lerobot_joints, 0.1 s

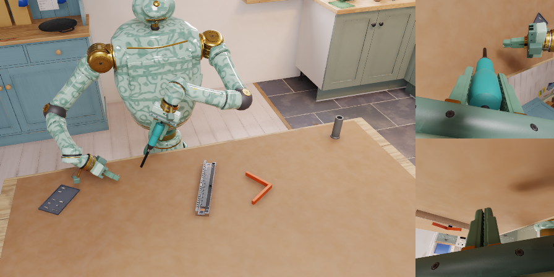R joints 6 49 -14 102 115 -90 101, 367 -262 63, 0 68 -74, -89 -33 -30, 2. L joints 70 14 -67 112 104 -104 102, 374 -74 253, 0 -46 -89, -35 -84 43, 37. Torso joints 343. Base. Camera 1577 -175 1108, -78 20 -60, 26 97 -1
{"right_j1.pos": 6.2, "right_j2.pos": 49.1, "right_j3.pos": -14.4, "right_j4.pos": 101.7, "right_j5.pos": 115.2, "right_j6.pos": -89.9, "right_j7.pos": 101.1, "right_grip.pos": 2, "left_j1.pos": 69.9, "left_j2.pos": 13.8, "left_j3.pos": -67.3, "left_j4.pos": 112.3, "left_j5.pos": 103.5, "left_j6.pos": -104.0, "left_j7.pos": 101.8, "left_grip.pos": 34, "t1.pos": 343.3, "forward.pos": 0.0, "left.pos": 0.0, "turn_left.pos": 0.0}

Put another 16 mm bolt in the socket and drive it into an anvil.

{"right_j1.pos": 6.9, "right_j2.pos": 47.4, "right_j3.pos": -17.3, "right_j4.pos": 100.8, "right_j5.pos": 118.1, "right_j6.pos": -86.1, "right_j7.pos": 114.5, "right_grip.pos": 3, "left_j1.pos": 66.7, "left_j2.pos": 11.3, "left_j3.pos": -66.9, "left_j4.pos": 111.3, "left_j5.pos": 98.7, "left_j6.pos": -101.4, "left_j7.pos": 100.2, "left_grip.pos": 25, "t1.pos": 343.5, "forward.pos": 0.0, "left.pos": 0.0, "turn_left.pos": 0.0}
